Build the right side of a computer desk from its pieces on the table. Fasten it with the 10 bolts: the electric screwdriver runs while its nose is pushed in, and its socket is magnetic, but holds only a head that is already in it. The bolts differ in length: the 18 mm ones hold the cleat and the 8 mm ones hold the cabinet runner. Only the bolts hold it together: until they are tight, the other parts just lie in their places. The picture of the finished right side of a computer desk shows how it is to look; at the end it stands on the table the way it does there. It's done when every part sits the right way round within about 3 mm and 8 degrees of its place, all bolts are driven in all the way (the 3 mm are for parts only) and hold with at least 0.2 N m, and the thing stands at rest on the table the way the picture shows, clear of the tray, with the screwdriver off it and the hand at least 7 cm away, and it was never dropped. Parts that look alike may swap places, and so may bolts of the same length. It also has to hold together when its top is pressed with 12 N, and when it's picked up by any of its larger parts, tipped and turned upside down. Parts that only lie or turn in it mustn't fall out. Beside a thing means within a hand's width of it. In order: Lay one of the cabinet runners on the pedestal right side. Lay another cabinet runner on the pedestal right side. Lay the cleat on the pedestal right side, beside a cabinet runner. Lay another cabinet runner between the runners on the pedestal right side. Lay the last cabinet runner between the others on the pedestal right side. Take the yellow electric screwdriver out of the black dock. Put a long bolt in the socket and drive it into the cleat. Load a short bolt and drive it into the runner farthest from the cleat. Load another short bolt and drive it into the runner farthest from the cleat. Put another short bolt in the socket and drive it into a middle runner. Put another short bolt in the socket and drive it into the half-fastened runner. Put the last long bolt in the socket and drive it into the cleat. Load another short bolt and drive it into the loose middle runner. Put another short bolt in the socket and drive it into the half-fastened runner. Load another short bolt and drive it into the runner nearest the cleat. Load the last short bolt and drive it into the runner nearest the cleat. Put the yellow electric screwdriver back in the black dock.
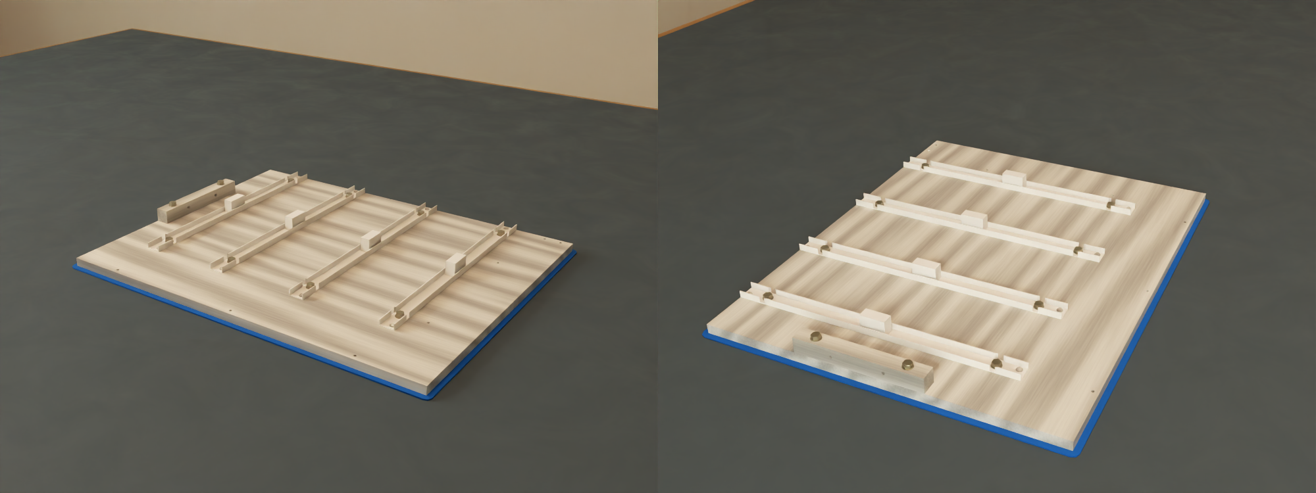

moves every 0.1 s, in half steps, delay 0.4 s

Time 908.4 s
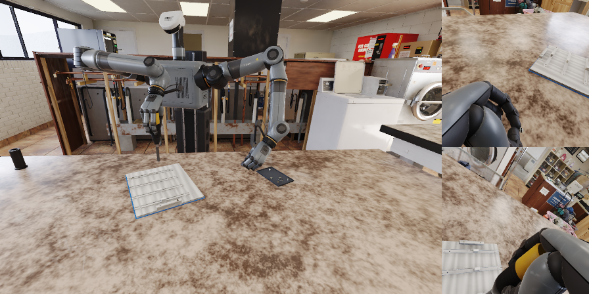C522 R441558447501600495482495402027t517527623i526570625m506570624r486542556e358496492 L522601456439569540530473592000t517461607i524449609m506456570r487459562e562494513

R581464508498492499500i500483495m499483493 L395488487537510529500e483562443
R578472509498494499500i500483495m499483493 L398488490537510529500
R559496511499496497500i500483495m499483493 L405490489536510526500
R538520514499496497500i500483495m499483493 L414492489533508523500
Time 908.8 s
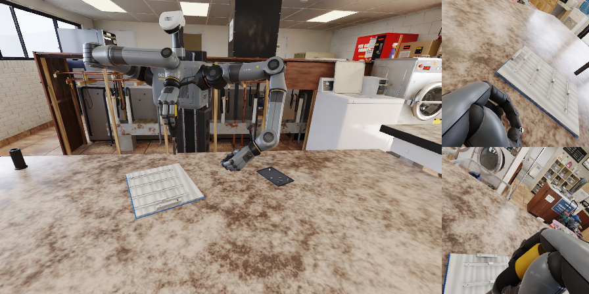C522 R456551448501600495488495401027t517527623i526570625m506570624r486542556e368494488 L502598454431543558543460581000t517461607i524449609m506456570r487459562e562503506

R517528511i500483495m499483493 L434492490525506517500
R505522509i500483495m499483493 L458494495514504511500
R501510507500500500500i500483495m499483493 L480496499506500505500
Ri500483495m499483493 L495498502
